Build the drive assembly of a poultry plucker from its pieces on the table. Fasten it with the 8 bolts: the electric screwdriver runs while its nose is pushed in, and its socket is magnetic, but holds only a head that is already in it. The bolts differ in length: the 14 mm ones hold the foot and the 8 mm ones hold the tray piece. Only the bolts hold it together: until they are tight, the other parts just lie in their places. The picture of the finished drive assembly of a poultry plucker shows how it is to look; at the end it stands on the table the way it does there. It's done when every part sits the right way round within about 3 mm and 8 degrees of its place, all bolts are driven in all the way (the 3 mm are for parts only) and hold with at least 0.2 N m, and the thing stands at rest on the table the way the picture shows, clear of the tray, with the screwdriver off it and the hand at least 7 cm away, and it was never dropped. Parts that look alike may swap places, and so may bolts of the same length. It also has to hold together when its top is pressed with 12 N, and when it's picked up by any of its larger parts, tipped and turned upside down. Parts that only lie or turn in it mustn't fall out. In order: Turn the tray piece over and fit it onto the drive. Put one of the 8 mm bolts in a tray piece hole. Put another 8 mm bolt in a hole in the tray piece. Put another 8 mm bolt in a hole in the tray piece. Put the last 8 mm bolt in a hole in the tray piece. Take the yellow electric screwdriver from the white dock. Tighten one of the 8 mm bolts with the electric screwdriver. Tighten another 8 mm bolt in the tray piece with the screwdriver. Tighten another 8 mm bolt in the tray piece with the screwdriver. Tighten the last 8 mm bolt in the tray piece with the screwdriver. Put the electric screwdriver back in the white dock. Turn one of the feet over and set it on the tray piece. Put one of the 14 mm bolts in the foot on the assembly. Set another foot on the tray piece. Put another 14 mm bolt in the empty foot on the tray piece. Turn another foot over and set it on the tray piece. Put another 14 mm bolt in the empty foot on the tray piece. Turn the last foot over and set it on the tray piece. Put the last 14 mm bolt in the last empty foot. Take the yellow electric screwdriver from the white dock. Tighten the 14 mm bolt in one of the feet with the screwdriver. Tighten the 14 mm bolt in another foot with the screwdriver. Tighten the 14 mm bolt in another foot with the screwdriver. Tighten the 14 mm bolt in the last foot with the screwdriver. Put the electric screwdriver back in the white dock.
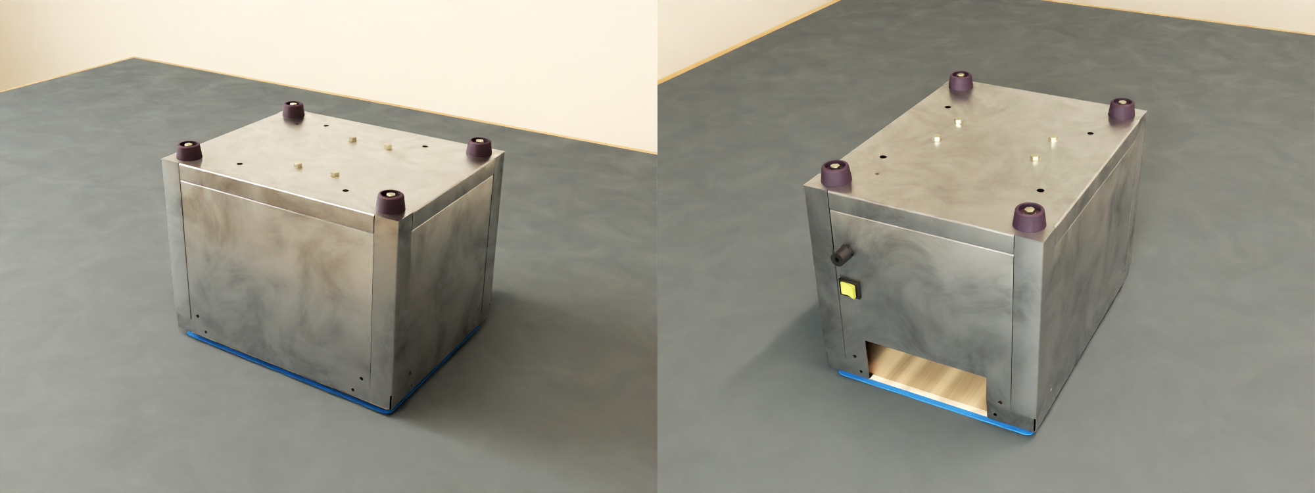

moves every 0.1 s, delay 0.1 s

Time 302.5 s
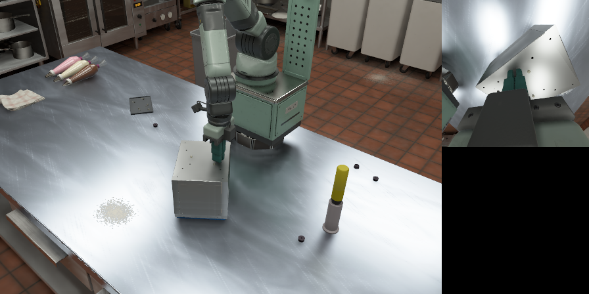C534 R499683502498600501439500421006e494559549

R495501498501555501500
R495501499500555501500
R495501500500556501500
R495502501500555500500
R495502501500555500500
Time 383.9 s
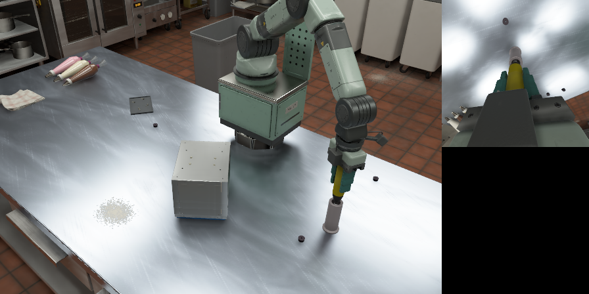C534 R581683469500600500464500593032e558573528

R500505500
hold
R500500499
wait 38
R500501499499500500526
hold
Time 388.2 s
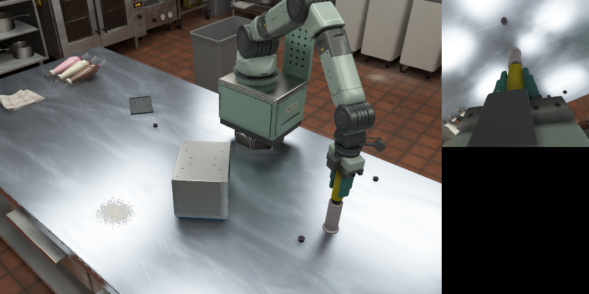C534 R581686469500600501464499593032e559575527

hold
hold
hold
hold
R500496500
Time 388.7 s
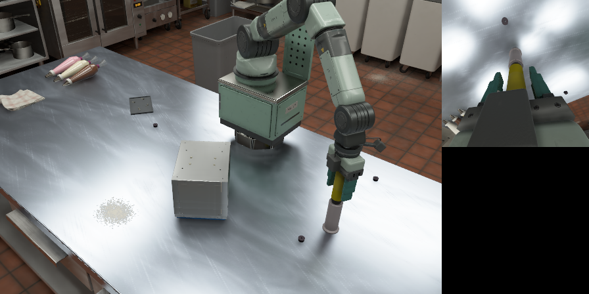C534 R581686469500600500464500593058e559575527

R501489499
R501480499
R500471501
R500465502
R500463502
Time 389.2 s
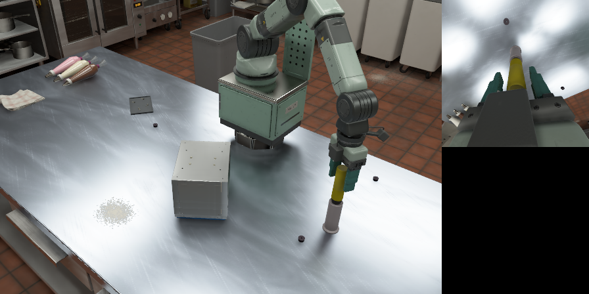C534 R582674469500600500464500593058e557569532

R499461501500499500500
R498459500500498500500
R493463498500490501494
R486472494500477502500
R480483490499467502489
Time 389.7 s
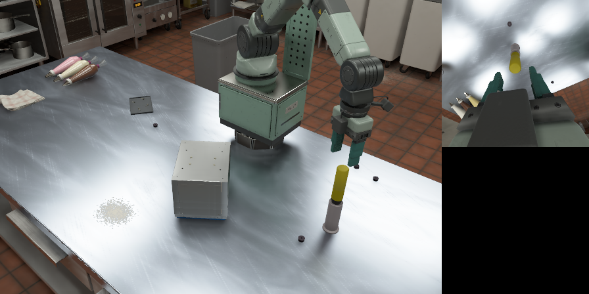C534 R580656469499600499454500589058e554561537

R477488488498462502500
R477492488498462502494
R478495488498463502500
R478504488498463501495
R478517489498464501500
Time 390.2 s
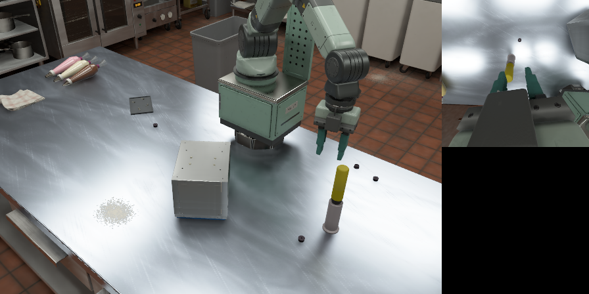C534 R567652462498600494406500533036e543560536

R480530491498468501500
R485541493498474500500
R490547495498481500497
R491553497499486500500
R493553498499491500500
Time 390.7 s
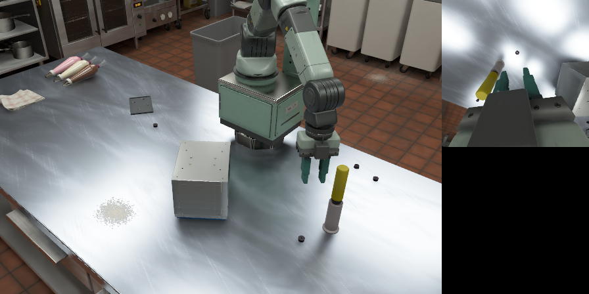C534 R560670458501600491400500491033e536566529

R494553498499494500500
R497553497499496500500
R500551497500498500500
R501548497500499500503
R501543497
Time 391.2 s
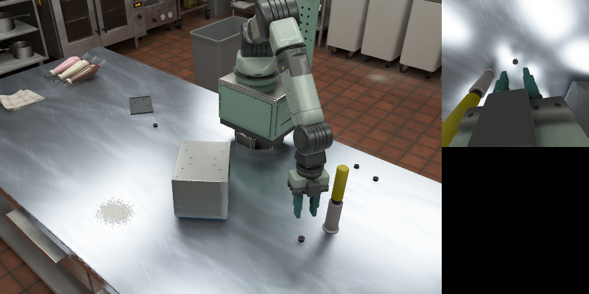C534 R558699457502600491402500482033e536581518

R500534498
R499523500499500500496
R500513501
R500505501
hold
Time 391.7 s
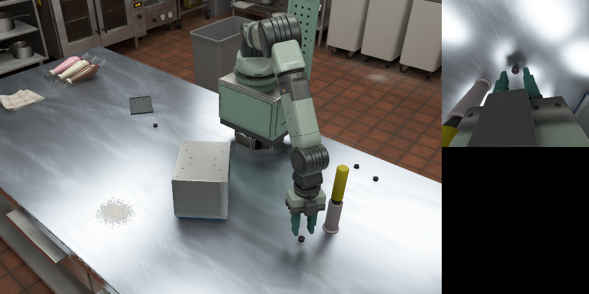C534 R558712457502599490402500482032e538592513

hold
hold
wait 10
R500501500499500500500
R500502501496500499500
R500504502494500499500
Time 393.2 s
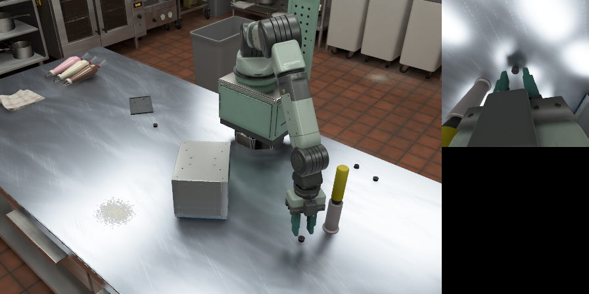C534 R558712456502599489402500482032e538592513

R500504502493500499500
R501504502492500499500
R500504503492500499500
R500504503493500498500
R500504502493500498500
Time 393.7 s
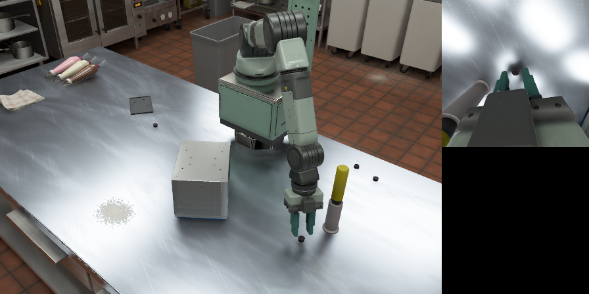C534 R558715458504597475402500482032e542589515

R500504502493500499500
R501504503494500499500
R500504502495500499500
R500504501496500500500
R500505501498500500500
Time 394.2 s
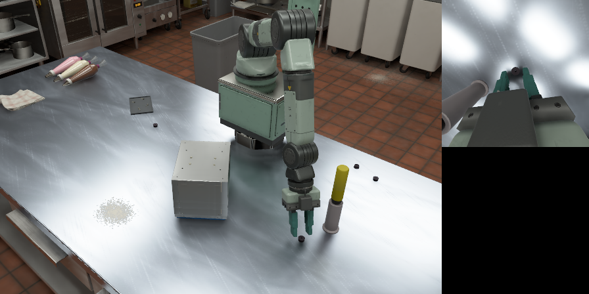C534 R558717459507593464402500482032e548589516

R500506500
R499505499
R500503500
R500502500
R500503500
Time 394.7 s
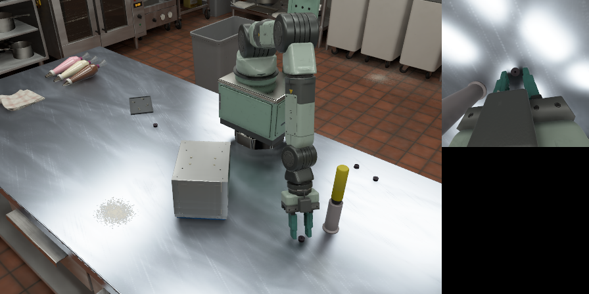C534 R558719459507593463402500482032e549591515

hold
R500502499
hold
R500501500
R500500500
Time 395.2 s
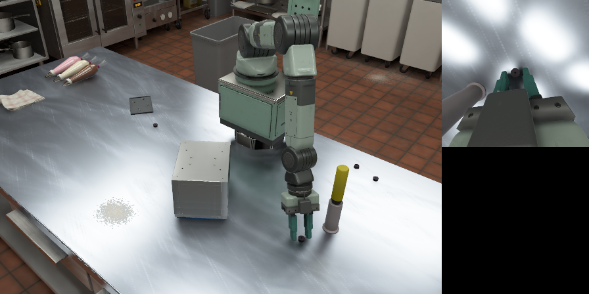C534 R558720458507593463402500482032e549592515

hold
hold
hold
hold
hold
R500500500500500500468
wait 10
R500497500
R499490500
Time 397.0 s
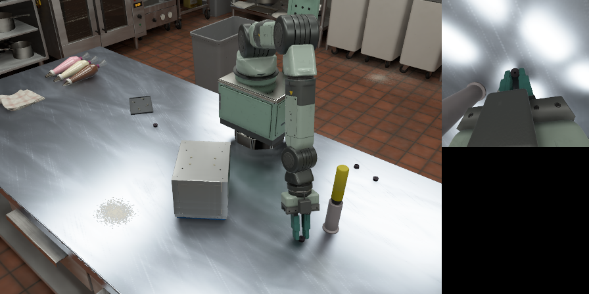C534 R558720458507593463402500482018e549591515

R497480500501499500500
R492468501504496501500
R485462503509493502500
R477462505514489503500
R470465507517485505500
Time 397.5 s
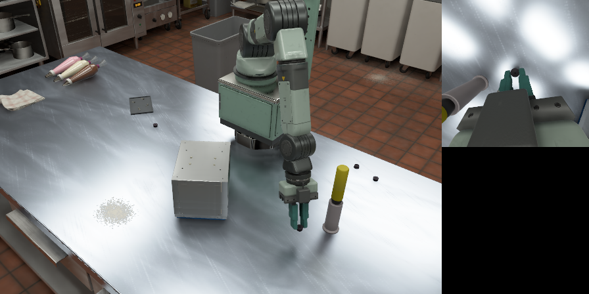C534 R553706459507596472403500475018e533580519

R463466508520481507500
R460470509522480509500
R458473512522480512500
R457475514522479514500
R457477514522478516500
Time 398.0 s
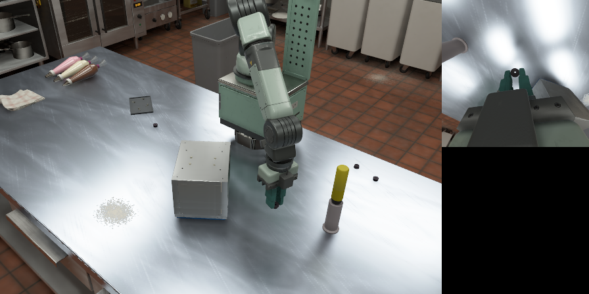C534 R533689464493599509418499443018e518580520

R457477515521477518500
R458476517520477521500
R458476519518476524500
R459479521516476525500
R459481522514476526500
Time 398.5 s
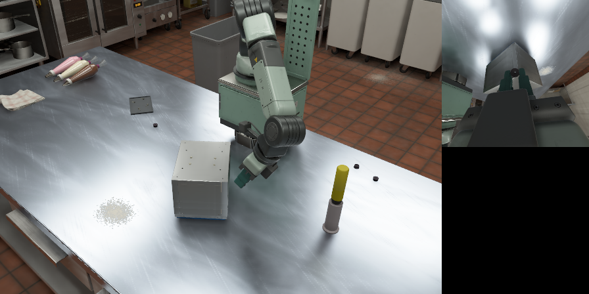C534 R510677473451582529448499414018e525579520

R460484524512476527500
R466491523509478525500
R478507515505485517500
R487520508503491510500
R495521503
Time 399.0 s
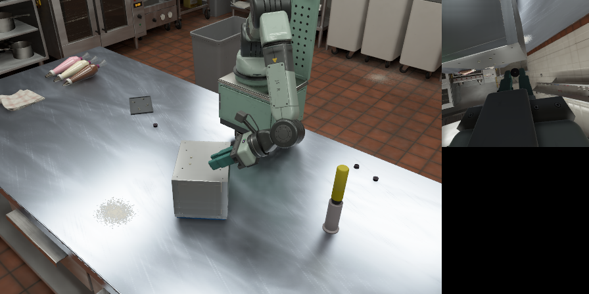C534 R493674483415551516481500402018e533579519

R500514501500499501500
R501507501
R501504501
R501503501
R501503501
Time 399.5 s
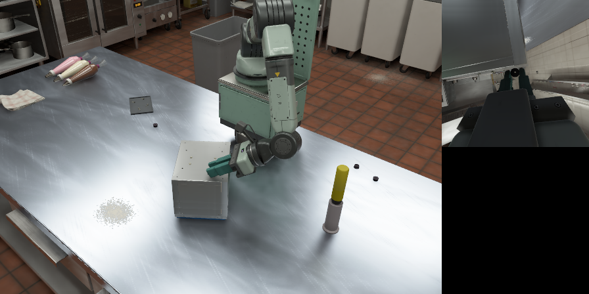C534 R493680484414549515483500401018e534582518

R500501501
R500501501500500500514
R499501501500500500508
hold
hold
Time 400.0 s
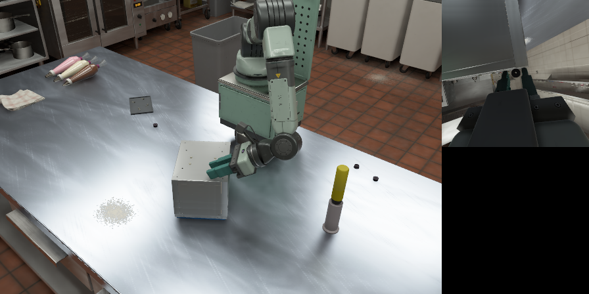C534 R493680484414549514484500401032e534582518

hold
hold
hold
hold
hold
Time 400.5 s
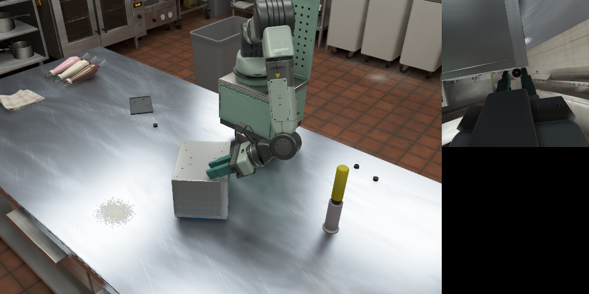C534 R493680484414549514483500401026e534582518

hold
hold
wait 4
R500499500500500497500
R500499500499500490500
R499499500497501481500
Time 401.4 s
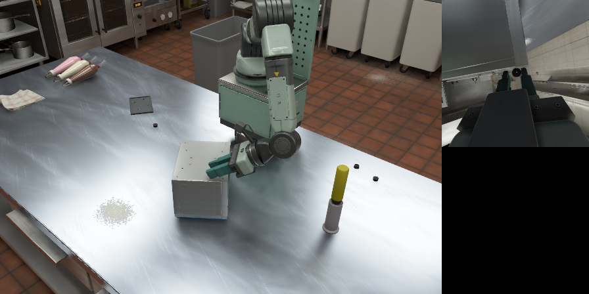C534 R493680484417554514483500401026e532580519

R499499500495501471500
R500498500494500465500
R500498499493500463500
R500498498493500462500
R500499499493500461500
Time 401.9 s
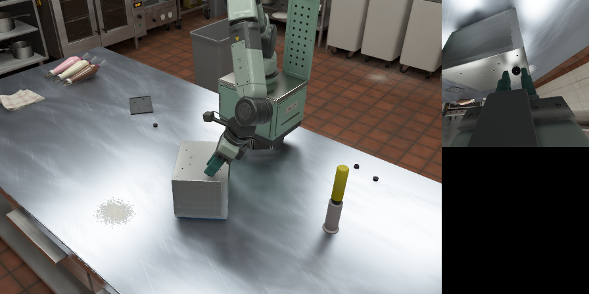C534 R493679484464593507483501401026e507565535

R500500499493500461500e428506536
R500502500493500461500
R500502500493500461500
R501501499493500461500
R501500499493500461500
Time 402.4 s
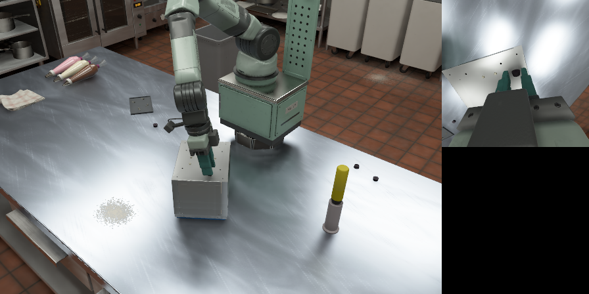C534 R493679483532595496484501401026e470576552

R501501500493501461500
R501501500493501461500
R501501499492500461500
R500501500493500461500
R502501501494500464500
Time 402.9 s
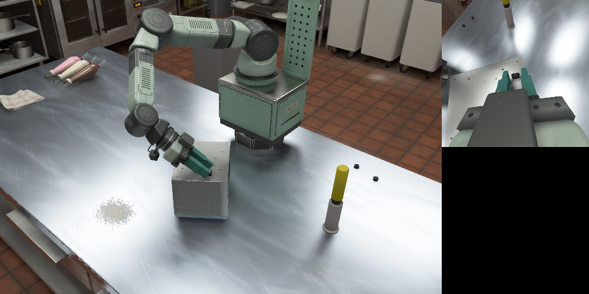C534 R493679483581557486483500401026e449606563

R502502501495500469500
R501503501496500480500
R501504500498500490500
R501502500
R502500500500499499474
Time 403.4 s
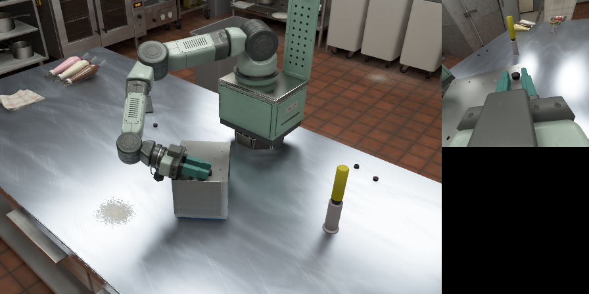C534 R493680483596521484483500401026e446633566

R501500500
hold
hold
hold
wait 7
R500495500500500501500
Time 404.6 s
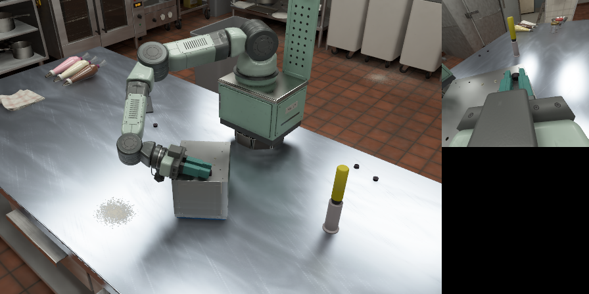C534 R493680483597521484484500401017e446633566

R500488500501500503500
R502484499503501512500
R505485498504501523500
R508489498506501531500
R509495497507502535500
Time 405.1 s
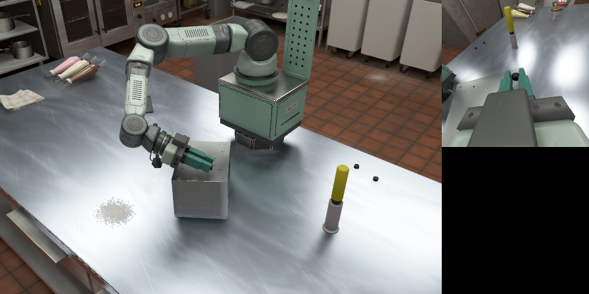C534 R495674483589543485483500401017e446619566

R509500497507502537500
R508503498508501537500
R507503498508501536500
R508502497508501537500
R508503497508502537500e571453464
